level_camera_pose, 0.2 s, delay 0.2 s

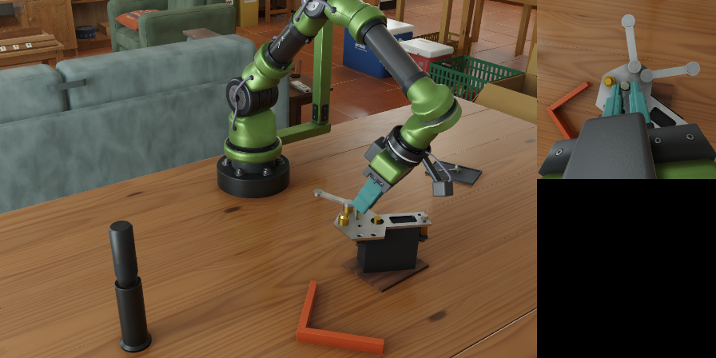R 165 508 901, -39 88 28, 60 1 80, 14. Camera 647, 0 46 89, 100 0 0
R541627475461588528560501580014

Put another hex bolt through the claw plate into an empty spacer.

R541628475461588528560501580000
